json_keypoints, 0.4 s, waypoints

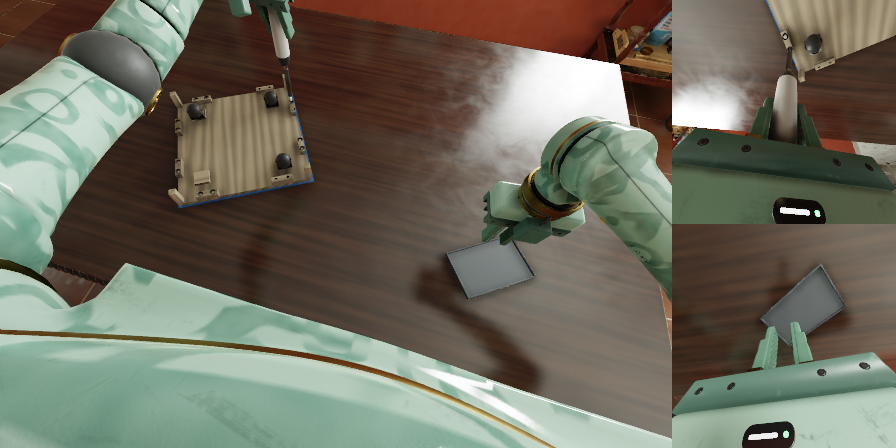R 409 -188 863, 0 0 -100, 9 -100 0, 20. L 695 306 963, 31 -6 -95, 17 99 0, 30. Base. Camera 138 18 1321, 42 13 -90, 29 -96 0
{"right": {"points": [408.5, -188.0, 983.2, 407.1, -168.1, 863.2, 410.6, -207.7, 863.2]}, "left": {"points": [657.7, 312.8, 1076.4, 699.5, 330.6, 962.6, 691.3, 281.7, 962.7]}, "base": [0.0, 0.0, 0.000]}

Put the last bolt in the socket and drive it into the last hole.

{"right": {"points": [408.3, -188.1, 983.2, 407.0, -168.2, 863.3, 410.5, -207.7, 863.2]}, "left": {"points": [656.8, 311.8, 1066.6, 696.2, 315.1, 952.9, 692.9, 295.4, 952.9]}}
